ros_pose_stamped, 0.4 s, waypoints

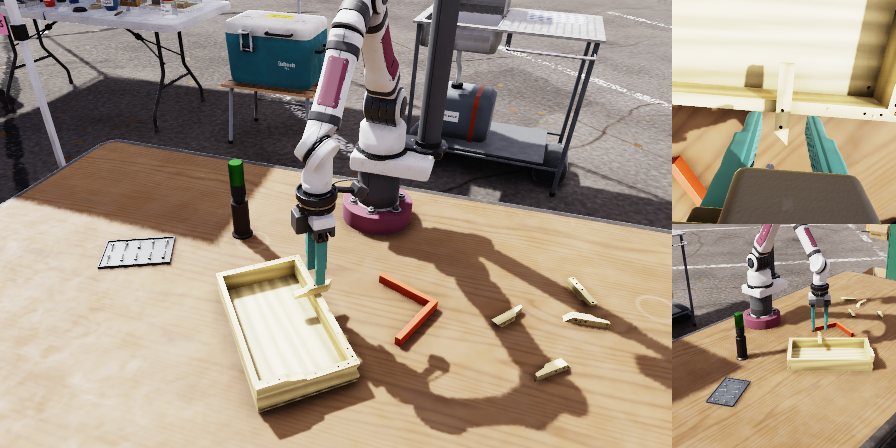R 363 -35 96, 1 -1 -100, -78 -63 0, 36. Camera 1044 201 688, -79 -23 -56, -29 96 2
pose: {position: {x: 0.3629, y: -0.0350, z: 0.0962}, orientation: {x: 0.903, y: -0.430, z: 0.007, w: 0.003}}
gripper: {position: 0.0356}

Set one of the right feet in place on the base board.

pose: {position: {x: 0.3640, y: -0.0357, z: 0.0620}, orientation: {x: 0.903, y: -0.430, z: 0.005, w: 0.000}}
